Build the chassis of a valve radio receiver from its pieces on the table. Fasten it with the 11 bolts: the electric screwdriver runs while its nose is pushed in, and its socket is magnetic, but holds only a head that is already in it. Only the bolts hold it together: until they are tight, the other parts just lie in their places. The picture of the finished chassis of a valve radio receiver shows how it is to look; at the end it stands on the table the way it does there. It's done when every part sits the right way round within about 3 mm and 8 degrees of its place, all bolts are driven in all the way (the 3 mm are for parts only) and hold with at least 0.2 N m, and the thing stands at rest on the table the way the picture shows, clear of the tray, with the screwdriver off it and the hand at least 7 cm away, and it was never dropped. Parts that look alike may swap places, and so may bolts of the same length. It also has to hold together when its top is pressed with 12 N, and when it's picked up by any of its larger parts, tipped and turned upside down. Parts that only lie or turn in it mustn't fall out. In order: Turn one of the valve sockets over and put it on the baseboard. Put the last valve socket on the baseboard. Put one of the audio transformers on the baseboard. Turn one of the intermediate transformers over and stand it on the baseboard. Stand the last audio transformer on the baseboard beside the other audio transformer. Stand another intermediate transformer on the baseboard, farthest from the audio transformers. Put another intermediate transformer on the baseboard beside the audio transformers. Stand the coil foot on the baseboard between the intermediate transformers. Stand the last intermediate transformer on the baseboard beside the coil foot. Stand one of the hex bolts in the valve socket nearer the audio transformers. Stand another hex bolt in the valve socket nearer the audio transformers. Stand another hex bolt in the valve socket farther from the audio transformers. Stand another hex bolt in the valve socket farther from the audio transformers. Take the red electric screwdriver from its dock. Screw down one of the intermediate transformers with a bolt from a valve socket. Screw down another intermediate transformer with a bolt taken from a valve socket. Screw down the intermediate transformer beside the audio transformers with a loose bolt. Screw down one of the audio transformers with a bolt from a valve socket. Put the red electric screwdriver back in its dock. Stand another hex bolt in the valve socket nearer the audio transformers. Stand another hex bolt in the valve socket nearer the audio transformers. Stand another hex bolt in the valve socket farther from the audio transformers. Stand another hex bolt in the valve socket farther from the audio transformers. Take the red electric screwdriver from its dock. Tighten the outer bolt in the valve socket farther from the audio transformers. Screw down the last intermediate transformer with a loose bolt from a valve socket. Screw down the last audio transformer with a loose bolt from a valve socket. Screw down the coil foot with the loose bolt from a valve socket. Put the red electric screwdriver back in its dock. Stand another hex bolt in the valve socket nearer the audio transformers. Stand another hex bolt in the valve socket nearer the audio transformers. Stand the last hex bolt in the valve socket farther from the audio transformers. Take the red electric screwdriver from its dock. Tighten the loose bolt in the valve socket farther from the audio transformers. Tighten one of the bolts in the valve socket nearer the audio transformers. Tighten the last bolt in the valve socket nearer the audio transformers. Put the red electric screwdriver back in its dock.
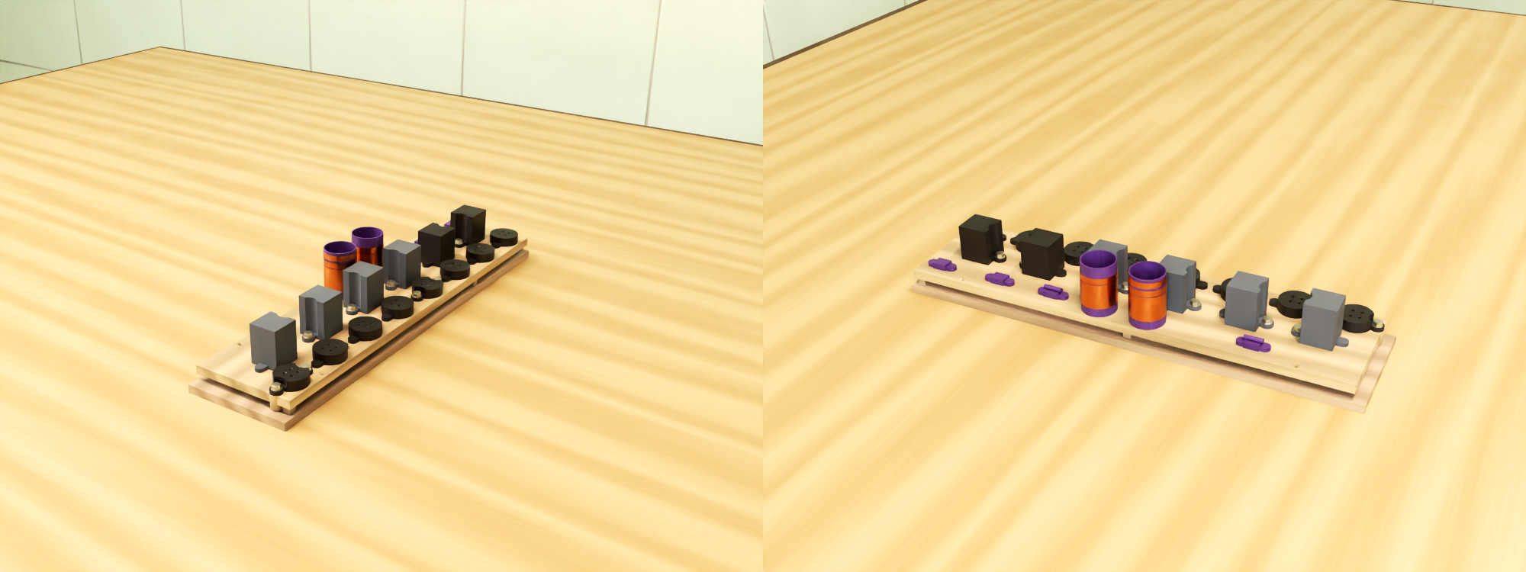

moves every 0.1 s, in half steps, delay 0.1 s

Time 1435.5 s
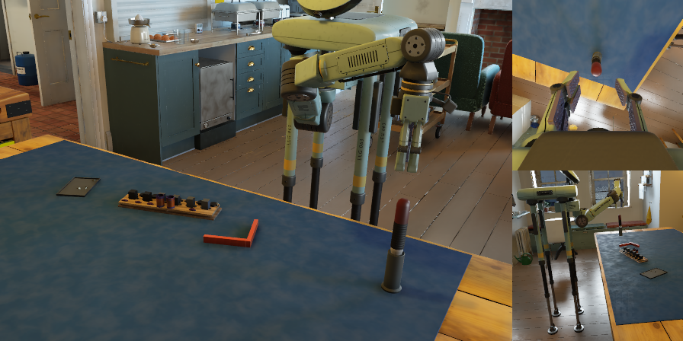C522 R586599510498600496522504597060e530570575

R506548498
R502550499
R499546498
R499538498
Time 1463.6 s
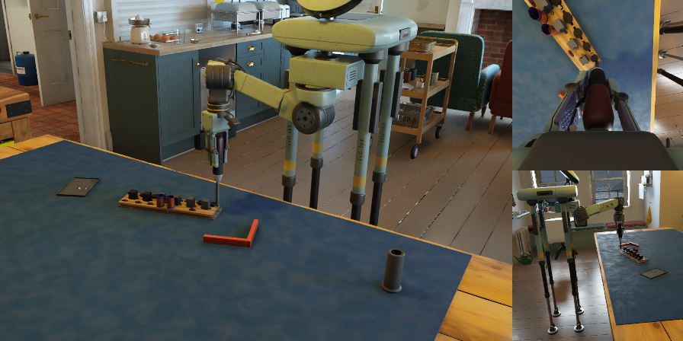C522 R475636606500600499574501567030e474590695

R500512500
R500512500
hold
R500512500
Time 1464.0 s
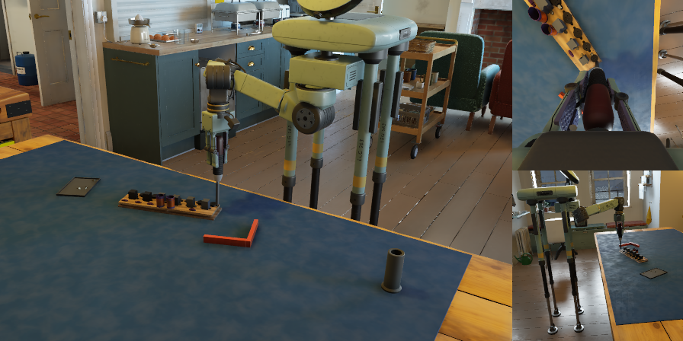C522 R475636606500600499574501567030e474590695

hold
R500514500
hold
hold
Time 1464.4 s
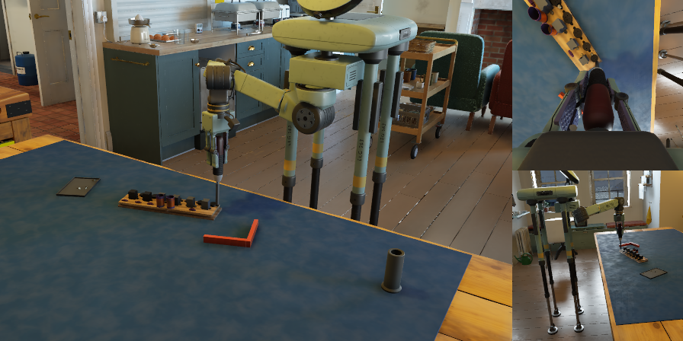C522 R475636606500600499574501567030e474590695

R498514501
hold
hold
hold
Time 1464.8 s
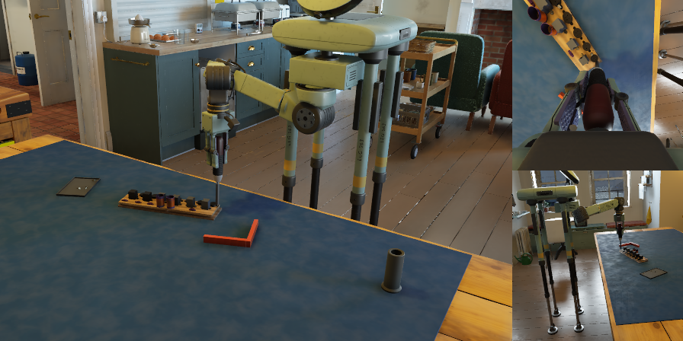C522 R475636606500600499574500567030e474590695

hold
hold
R500514500
hold
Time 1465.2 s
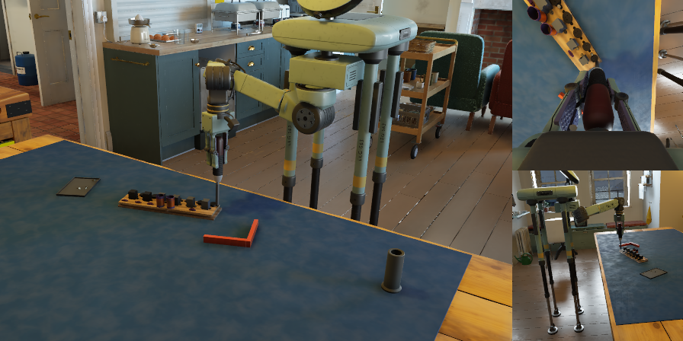C522 R475637606500600499574500567030e474590695

hold
hold
hold
R498512499
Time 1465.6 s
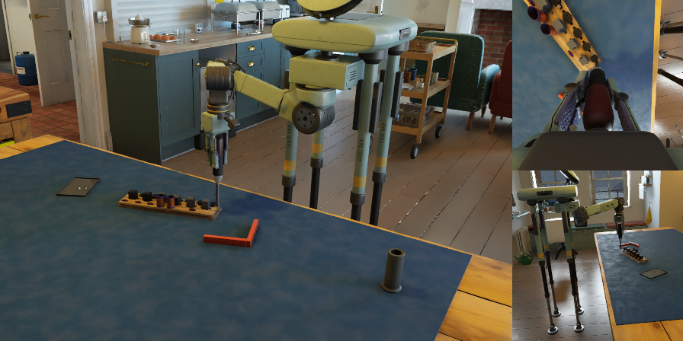C522 R475637606500600499574500567030e474590695

hold
R498512501
R500514500
hold
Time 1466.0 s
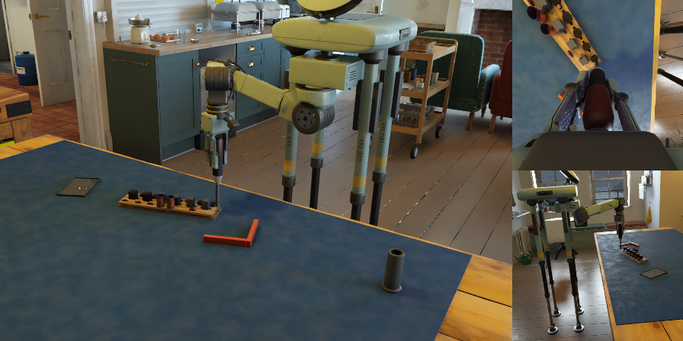C522 R475637606500600500574500567030e474590695

hold
R498514501
hold
R501514502
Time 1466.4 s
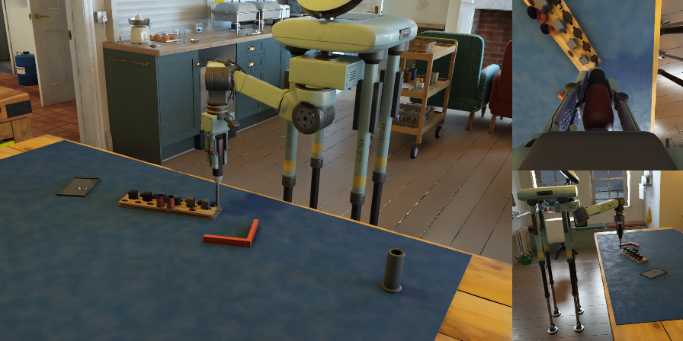C522 R475637606500600500574500568030e474590695

hold
hold
hold
hold
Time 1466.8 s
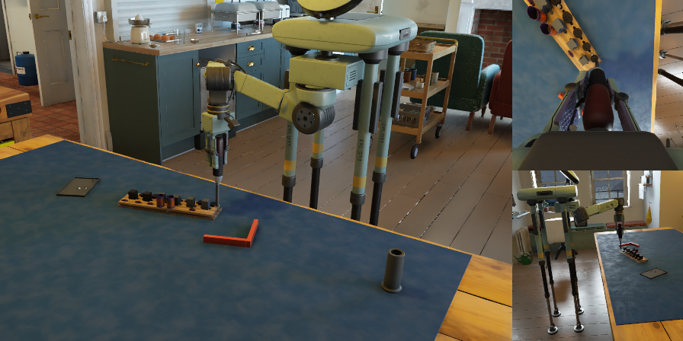C522 R475637606500600499574501567030e474590695

hold
hold
hold
hold
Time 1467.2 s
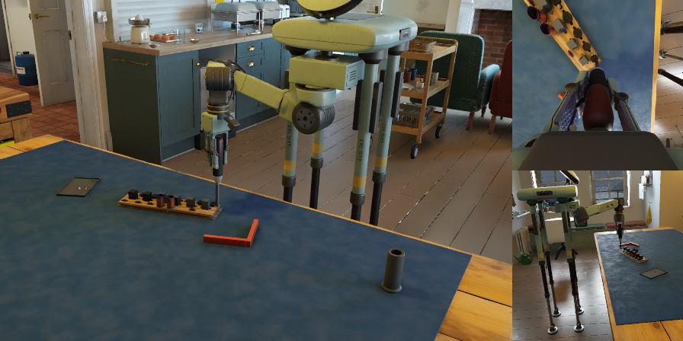C522 R475637606500600499574501567030e474590695

hold
hold
R500508500
R500500500
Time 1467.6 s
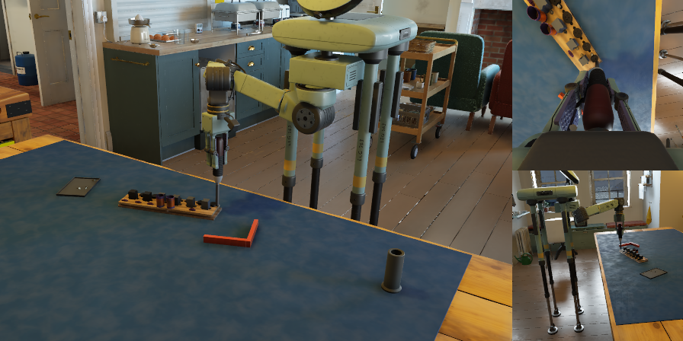C522 R475637606500600499574501567030e474590695

R508498500502500506500
R518500497504500513500
R523502493505500517500
R525504492506500519500
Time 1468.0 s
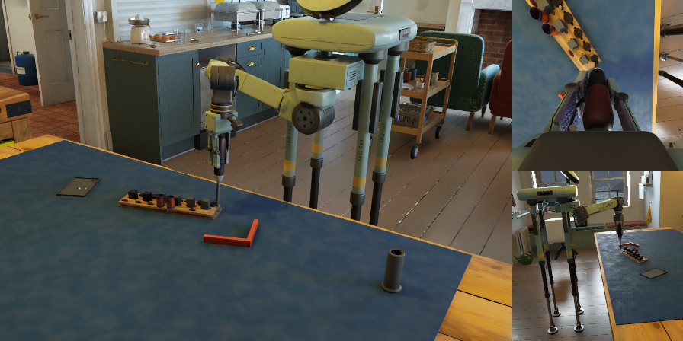C522 R477636605495600500574504567030e475588694

R527506492506500521500
R529508493507500523500
R530510495507500523500
R530512495507500523500e493472458
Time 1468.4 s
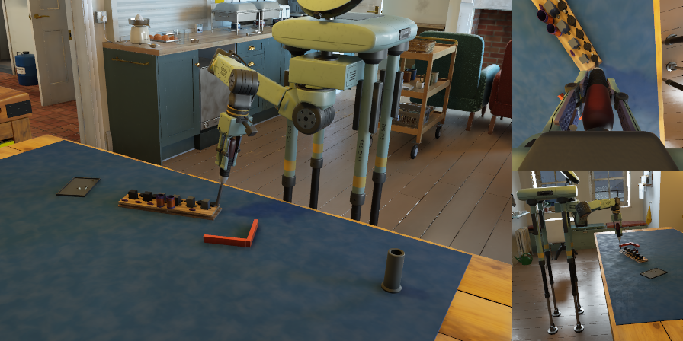C522 R483637604479598505573512567030e475580689

R528512496506500521500e483492451
R526510496506500519500
R520502496506500513500e492484459
R510492497
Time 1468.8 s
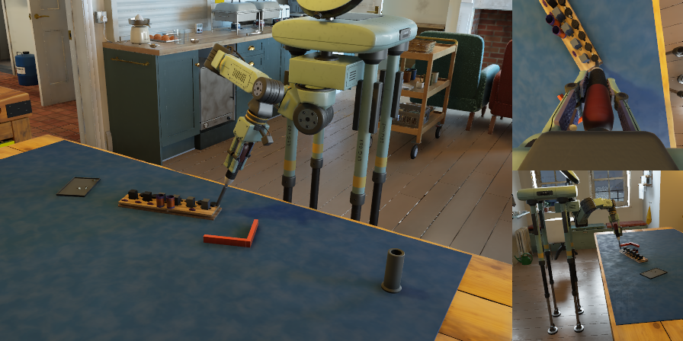C522 R489639602463592508570522568030e473575678

R504490499
R502494499
hold
hold
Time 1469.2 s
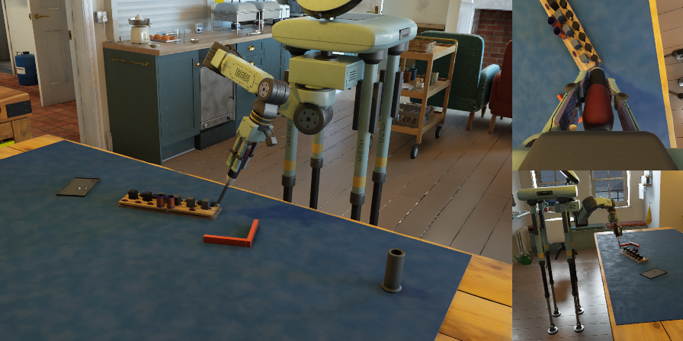C522 R491638602461592510570522568030e472574676

hold
hold
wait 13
R498496501
R492490502498500492500
